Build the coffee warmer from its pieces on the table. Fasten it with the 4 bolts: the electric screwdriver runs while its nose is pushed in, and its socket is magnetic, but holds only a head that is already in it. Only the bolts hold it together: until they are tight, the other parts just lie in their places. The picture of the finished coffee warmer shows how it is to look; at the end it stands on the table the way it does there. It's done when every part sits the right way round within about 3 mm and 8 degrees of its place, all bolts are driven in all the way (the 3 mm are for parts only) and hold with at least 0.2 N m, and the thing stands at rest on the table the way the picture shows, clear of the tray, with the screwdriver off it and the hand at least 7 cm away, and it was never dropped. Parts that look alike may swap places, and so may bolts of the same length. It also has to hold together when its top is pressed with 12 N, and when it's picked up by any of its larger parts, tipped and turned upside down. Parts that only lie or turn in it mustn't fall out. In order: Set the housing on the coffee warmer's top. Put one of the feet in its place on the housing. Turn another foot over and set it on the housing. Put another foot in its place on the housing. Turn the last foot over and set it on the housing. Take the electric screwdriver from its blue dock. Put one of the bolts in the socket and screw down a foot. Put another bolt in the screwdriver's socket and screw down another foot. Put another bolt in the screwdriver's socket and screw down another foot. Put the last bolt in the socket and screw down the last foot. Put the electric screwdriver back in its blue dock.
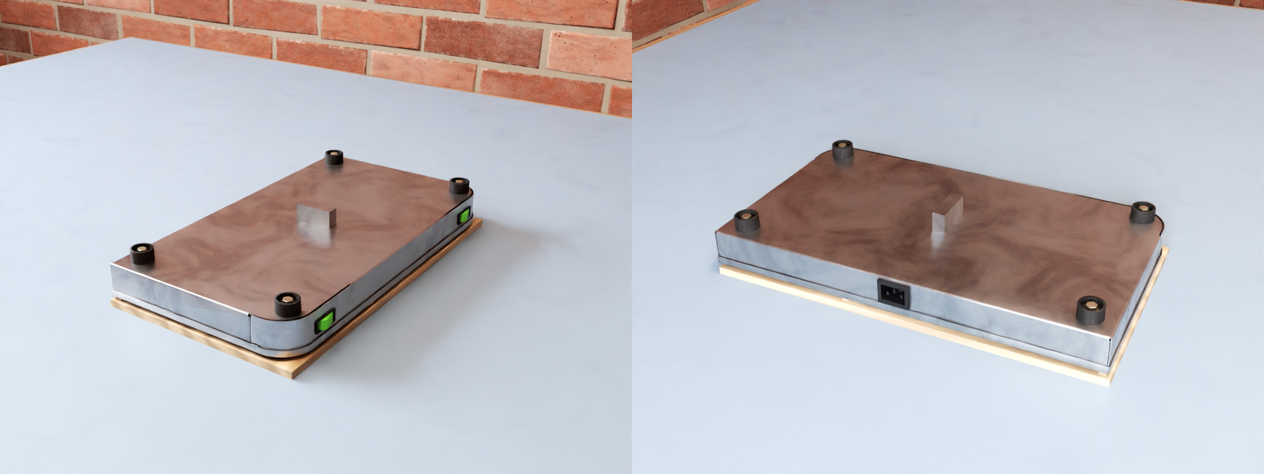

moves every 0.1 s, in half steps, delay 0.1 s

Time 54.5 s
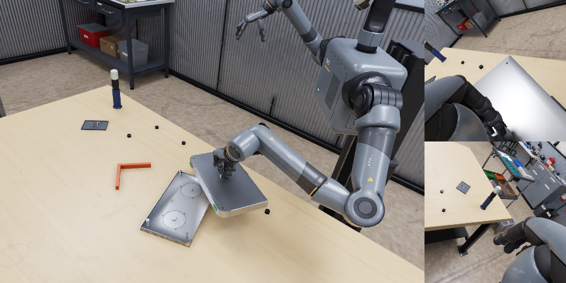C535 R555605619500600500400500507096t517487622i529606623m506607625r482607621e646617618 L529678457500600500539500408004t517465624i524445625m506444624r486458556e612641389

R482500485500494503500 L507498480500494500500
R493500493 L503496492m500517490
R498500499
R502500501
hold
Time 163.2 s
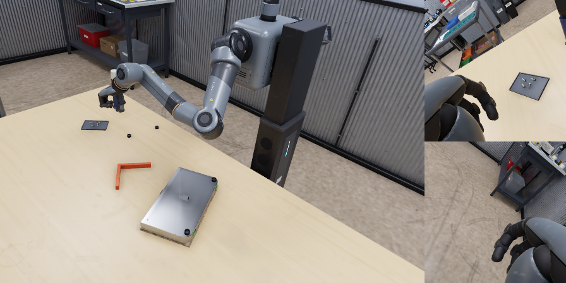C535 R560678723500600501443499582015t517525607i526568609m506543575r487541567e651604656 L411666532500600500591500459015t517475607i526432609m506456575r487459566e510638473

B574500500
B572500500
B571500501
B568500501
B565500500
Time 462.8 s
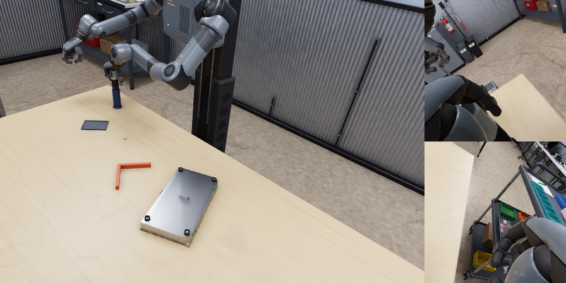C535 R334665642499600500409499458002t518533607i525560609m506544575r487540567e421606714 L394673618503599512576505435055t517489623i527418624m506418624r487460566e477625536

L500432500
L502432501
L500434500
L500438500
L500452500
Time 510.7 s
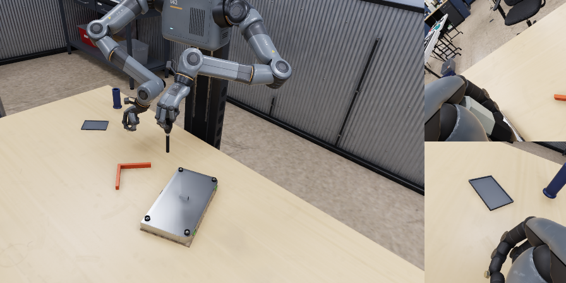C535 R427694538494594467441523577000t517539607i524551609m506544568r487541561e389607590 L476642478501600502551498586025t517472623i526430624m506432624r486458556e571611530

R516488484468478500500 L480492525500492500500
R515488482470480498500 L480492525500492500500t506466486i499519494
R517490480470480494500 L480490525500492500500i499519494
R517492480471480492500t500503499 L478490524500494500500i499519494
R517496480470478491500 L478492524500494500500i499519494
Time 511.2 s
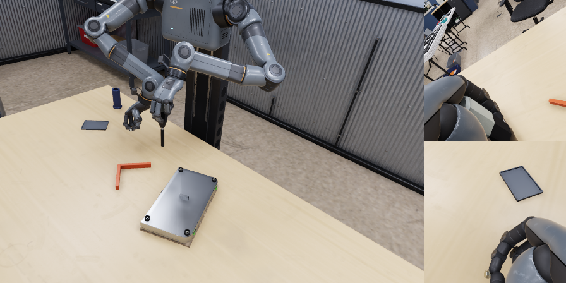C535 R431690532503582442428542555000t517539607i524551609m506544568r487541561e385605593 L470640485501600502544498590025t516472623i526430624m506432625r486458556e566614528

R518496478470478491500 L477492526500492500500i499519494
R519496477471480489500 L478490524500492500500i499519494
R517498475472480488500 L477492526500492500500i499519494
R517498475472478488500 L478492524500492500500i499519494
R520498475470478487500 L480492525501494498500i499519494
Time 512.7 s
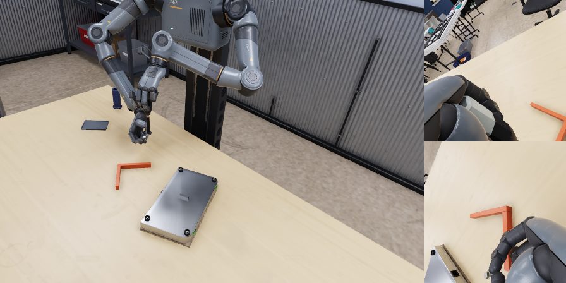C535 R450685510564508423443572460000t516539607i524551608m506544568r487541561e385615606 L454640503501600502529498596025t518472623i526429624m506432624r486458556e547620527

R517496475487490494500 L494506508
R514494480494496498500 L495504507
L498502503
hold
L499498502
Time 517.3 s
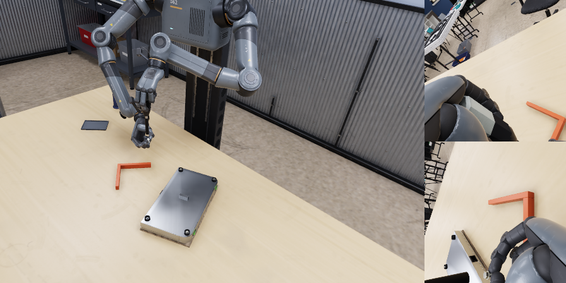C535 R454684505570496428450569448000t517539607i524551609m506544568r487541561e389618603 L453642505501600502529498596025t517472623i526429624m506432625r486458556e546621527

Li499520494
Li499520494
Li499520494
Li499520494
Li499520494
R500498500502500497500 L500502500500504500500i499520494
R502494501505500496500 L503506500500508500500i499520494
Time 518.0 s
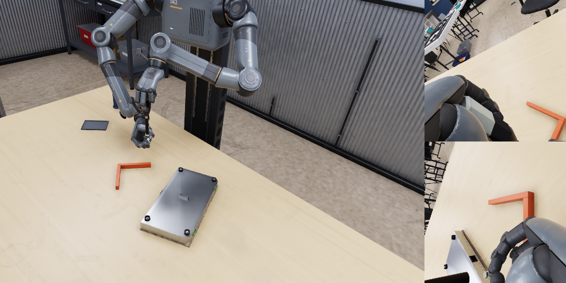C535 R454684505570496428450569448000t517539607i524551609m506544568r487541561e389618603 L453642505501600502529498596025t517472623i526429624m506432625r486458556e546621527

R502492501506500495500 L504508498500510500500i499520494
R503492502506498495500 L504506498i499520494
R500492503506498495500 L501504498499504502500i499520494
R500494503506500495500 L500502500i499520494
R500494503503500495500 Li499520494
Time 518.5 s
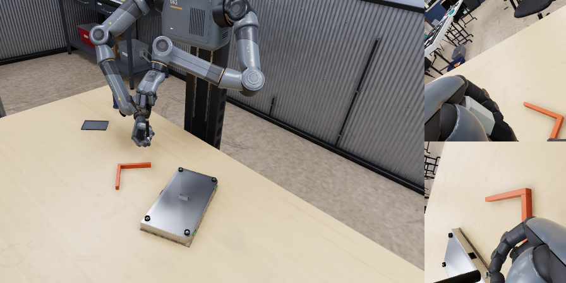C535 R454682505570497429454575452000t517539607i524551609m506544568r487541561e387616603 L453645504501600502535498594025t517472623i526429624m506432625r486458556e549621528

L500498503i499520494
R500498500 Li499520494
Li499520494
Li499520494
Li499520494
L500500503i499520494
L501502506i499520494
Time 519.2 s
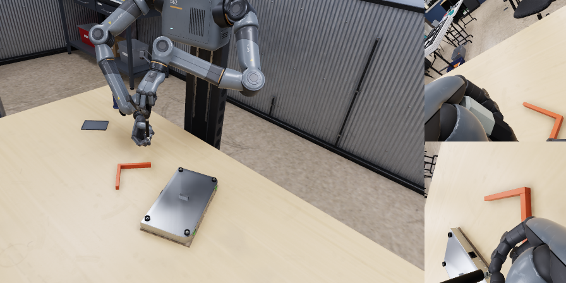C535 R454682505570496429455576453000t517539607i524551609m506544568r487541561e387616603 L453645504501600502535498594025t517472623i526429624m506432625r486458556e549621528

L502502504i499520494
L502500501i499520494
L500500500i499520494
L498500499i499520494
L498498499i499520494
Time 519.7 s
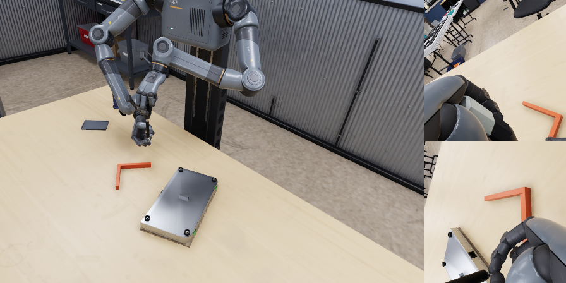C535 R455681505570496429455576453000t517539607i524551609m506544568r487541561e387616603 L453646505501600502535498594025t517472623i526429624m506432625r486458556e549621528

L498498499i499520494
L498498499i499520494
R500500500499500502500 L498498499i499520494
R500500500493500507500 Li499520494
R500500500488500511500t502504498i500497498m500500499r500500499 Li499520494
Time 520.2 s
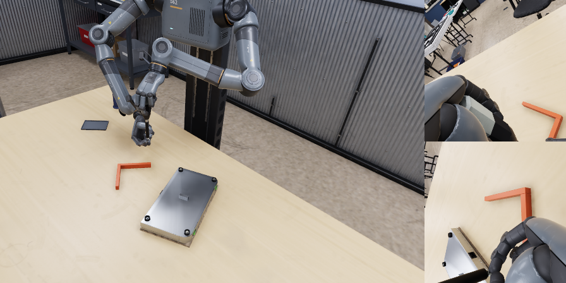C535 R454682505570497429455575452000t517539607i524551609m506544568r487541561e387616603 L453646504501600502535498594025t516472623i526429624m506432625r486458556e549621528

R498500499486500512500t502505498i500496498m500500498 L502498501i499520494
R498500499486500512500t501506497i499495497m500500498r500501498 Li499520494
R498500499486500512500m500500498r500501498 L502500501i499520494
R498500499486500512500m500501498r500501498 Li499520494
R498500499488500511500t502506497m500501498 Li499520494
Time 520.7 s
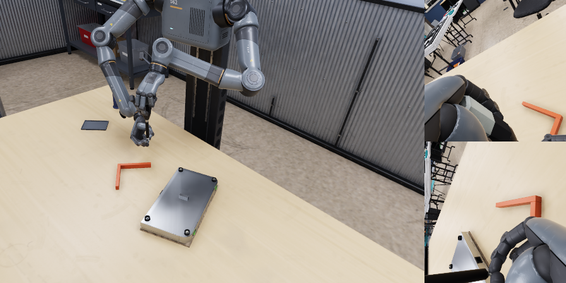C535 R454682505571496429447563443000t517539607i524550609m506544566r487542558e389618603 L453646504501600502535498594025t516472623i526429624m506432625r486458556e549621528

R498500499491502509500m500501498r500500499 L500498503i499520494
Rr500500499 L502496501i499520494
R500498500501500498500 L502494501i499520494
Rt502503498i500497498m500500501 L502494501t506467486i499520494
Rm500499502r500499502 Li499520494
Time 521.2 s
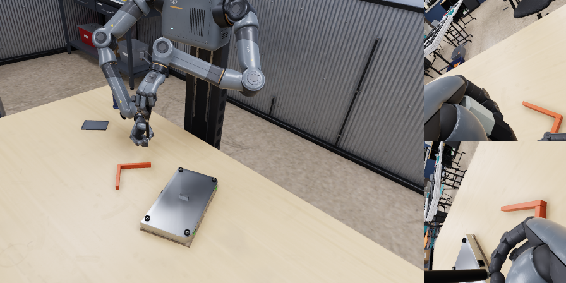C535 R454682505570496429444558441000t517539607i524550609m506545564r486543557e390619603 L453646504501600502535498594025t516472623i526429624m506432625r486458556e549621528

Rm500499503 Li499520494
Rr500499503 Li499520494
Rm500500502
L500492500
Ri500497499 L500482500t504467486
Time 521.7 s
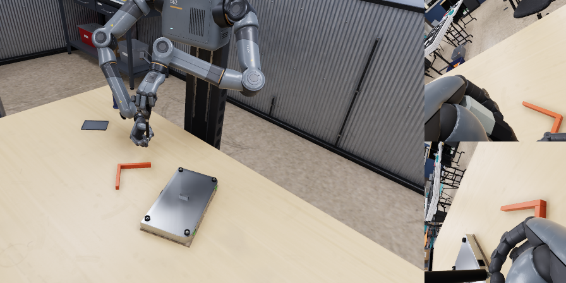C535 R454682504570495429444558441000t517539607i524550609m506544567r487541560e390619603 L453646504501600502535498594025t517472623i526429624m506432624r486458556e549621528

L499472502
L499466502
R502502501502500497500 L499470502i499520494
R503502502507500493500 Li499520494
R503502502512500489500 Li499520494
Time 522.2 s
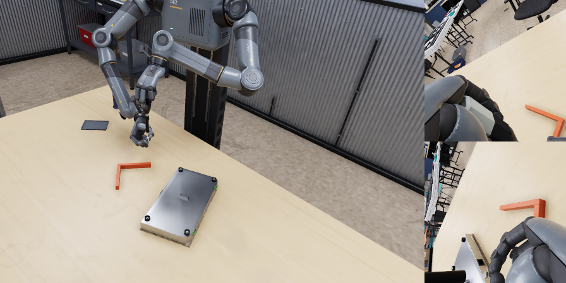C535 R454682505570495429445560442000t517538607i524550609m506544567r487541560e390619603 L453639504501600502535498594025t516472623i526429624m506432625r486458556e548620527

R500502503512500489500 Li499520494
R500502503507500493500 Lt506467486i499520494
hold
hold
hold
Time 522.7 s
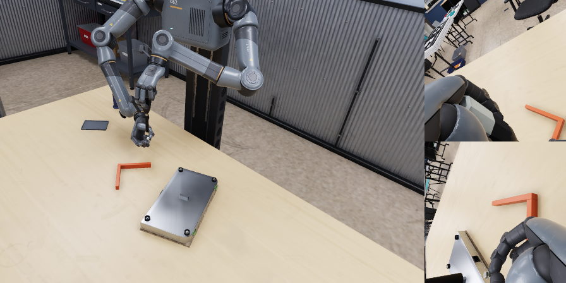C535 R454683505570496429449567446000t517538607i524550609m506544567r487541560e389618603 L453639504501600502535498594025t517472623i526429624m506432624r486458556e547620527

hold
Lt505467486
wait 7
Lt504467486
hold
hold
Lt505467486
Rt502504498
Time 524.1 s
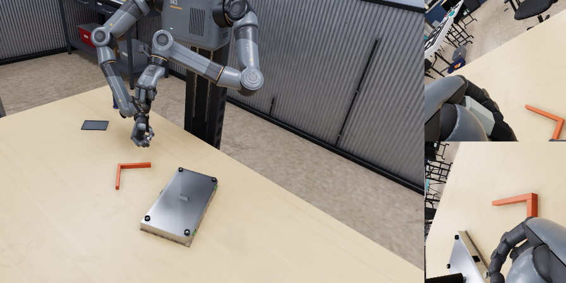C535 R454683505570496429449567446000t517538607i524550609m506544567r487541560e389618603 L453639504501600502535498594025t516472623i526429624m506432625r486458556e547620527

hold
hold
Lt506467486
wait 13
Li499520493
hold
hold
Li499520494
Li499520494
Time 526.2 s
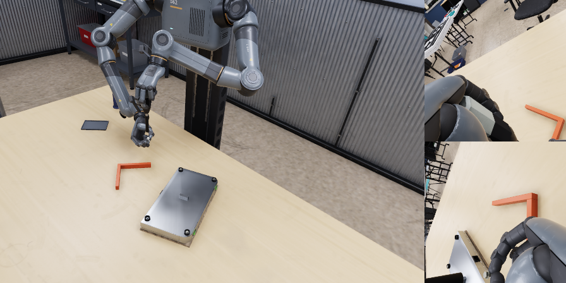C535 R454683505570496429449567446000t517538607i524550609m506544567r487541560e389618603 L453639504501600502535498594025t517472623i526429624m506432625r486458556e547620527

Li499520494
Li499520494
Li499520494
Ri500498499 Li499520494
Li499520494
Li499520494
Li499520494
Li499520494
Li499520494
R500498500503500500500 L502504501500496500500i499520494
R500494500504500498500 L503514500500492500500i499520494e500500500
R500492500504498498500 L502516501500492500500i499520494
R499494502504498498500 L502512501500494500500i499520494
R500494503506500499500 L500508503i499520494
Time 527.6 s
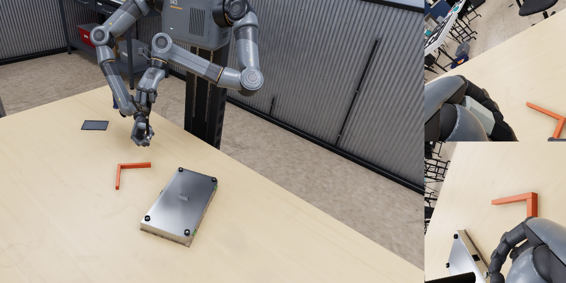C535 R454682505570497429450569447000t517538607i524550609m506544567r487541560e388617603 L453642504501600502531498595025t517472623i526429624m506432625r486458556e547621527

R502492501506500499500 L502504501500498500500i499520494
R502494501 L502500501i499520494
Li499520494
Li499520494
Li499520494
Li499520494
L499498502i499520494
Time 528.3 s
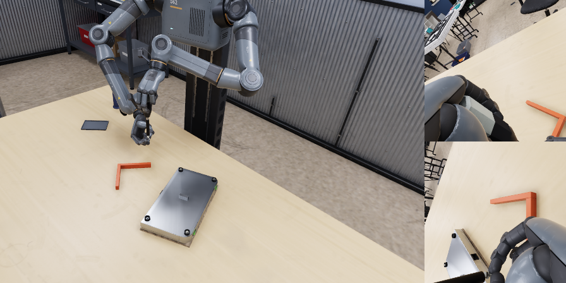C535 R454680505571499429451571450000t517538607i524550609m506544567r487541560e387616604 L454644505501600502529498596025t517472623i526429624m506432625r486458556e548621528

L500500500t505467486i499520494
L500502500i499520494
L500504500i499520494
L500502500i499520494
L500500500i499520494
Li499520494
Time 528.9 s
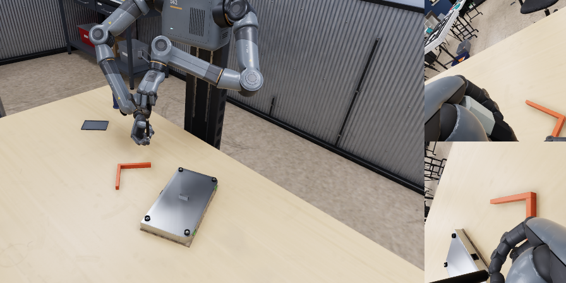C535 R454681505571498429451571450000t517538607i524550609m506544567r487541560e387616604 L453645504501600502529498596025t517472623i526429624m506432625r486458556e548622528

L498500499i499520494
Li499520494
L498498499i499520494
R500498500499500502500t502505497 L498498499i499520494
R500498500494500505500t502506497i500497498m500500499r500500499 Li499520494m499515494
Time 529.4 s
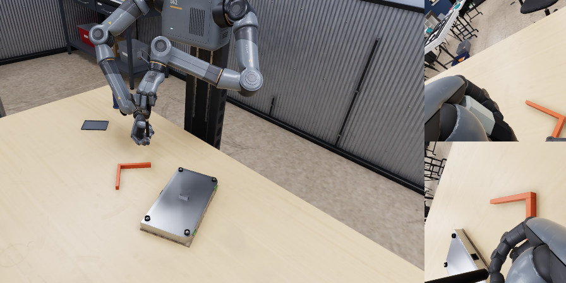C535 R454681505571498429451571450000t517538607i524550609m506544567r487541560e387616604 L453645504501600502529498596025t517472623i526429624m506432624r486458556e547622528

R500500500489500509500i500496498 Li499520494m499515494
R498500499486500512500t502507496i500495497m500500498r500501498 L502498501i499520494m499515494
R498500499485500514500m500500498r500501498 Li499520494m499515494
R498500499486500512500m500501498r500501498 L502498501i499520494m499515494
R498500499486500512500m500501498 Li499520494m499515494
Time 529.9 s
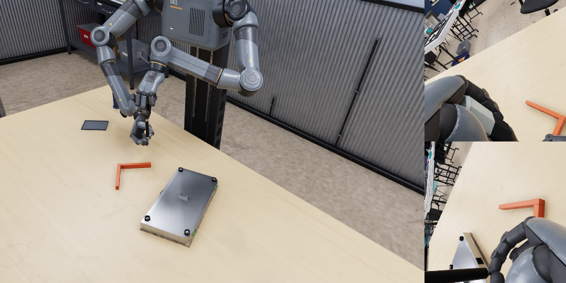C535 R454681505571498429444560442000t517539607i524551609m506544565r487542558e388617604 L453645504501600502529498596025t517472623i526429624m506432624r486458556e547622528

R498500499488500511500 L502500504i499520494m499515494
R498500499490500508500 Li499520494m499515494
L502496501i499520494m499515494
R500500500500500500500t502504498i500497499 L500492500i499520494m499515494
Rm500499502r500499501 Li499520494m499515494
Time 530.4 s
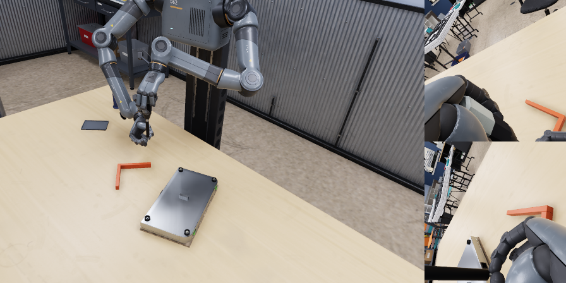C535 R454681504571497430441551438000t517539607i524550609m506545564r486543557e390619603 L453645504501600502529498596025t517472623i526429624m506432625r486458556e548622528

R499500502m500499503r500499502 Li499520494m499515494
Li499520494m499515494
Rm500500502r500500502 Li499520494m499515494
Li499520494m499515494
Li499520494m499515494
Li499520494m499515494
Li499520494m499515494
Li499520494m499515494
Li499520494m499515494
Rt501505497 Li499520494m499515494
Li499520494m499515494
Li499520494m499515494
Ri500498499 Li499520494m499515494
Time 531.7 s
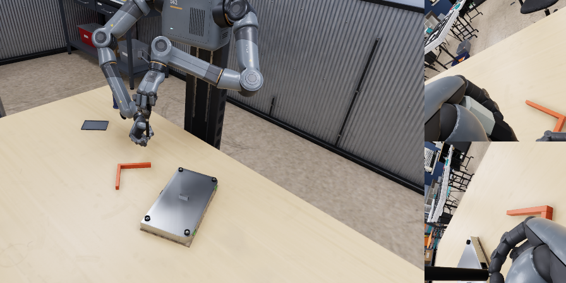C535 R453680504571497430441552438000t517538608i524550609m506544567r487542560e390619603 L453645504501600502529498596025t517472623i526429624m506432625r486458556e548622528

Li499520494m499515494
Li499520494m499515494
Li499520494m499515494
Li499520494m499515494
Li499520494m499515494
Li499520494m499515494
Li499520494m499515494
Li499520494m499515494
Li499520494m499515494
Li499520494m499515494
Li499520494m499515494
Li499520494m499515494
Li499520494m499515494
Li499520494m499515494
Li499520494m499515494
Li499520494m499515494
Li499520494m499515494
Li499520494m499515494
Li499520494m499515494
Li499520494m499515494
Li499520494m499515494
Li499520494m499515494
Li499520494m499515494
Li499520494m499515494
Li499520494m499515494
Li499520494m499515494
Li499520494m499515494
Li499520494m499515494
Li499520494m499515494
Li499520494m499515494
Rt500505497 Li499520494m499515494
Li499520494m499515494
Li499520494m499515494
Li499520494m499515494
Li499520494m499515494
Li499520494m499515494
Li499520494m499515494
Li499520494m499515494
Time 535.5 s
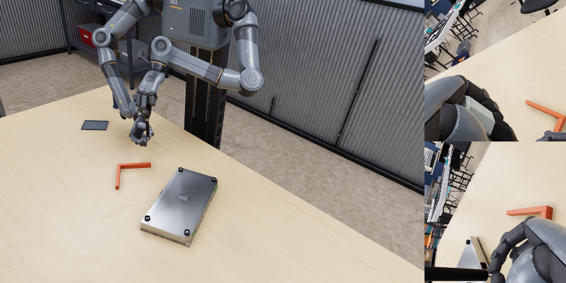C535 R453681504571497430441552438000t516539607i524550609m506544567r487542560e390619603 L453645504501600502529498596025t517472623i526429624m506432625r486458556e548622528

Rt501503498i500499499 Li499520494m499515494
Rt500501500i500499500 Li499520494m499515494
Rt500499500i500501500 Li499520494m499515494
Rt500498500i500502500 Li499520494m499515494
Rt500498500i500502500 Li499520494m499515494
R502500501t500497500i500503500 Li499520494m499515494
Rt500494500i501508500m500500502r500500501 Li499520494m499515494
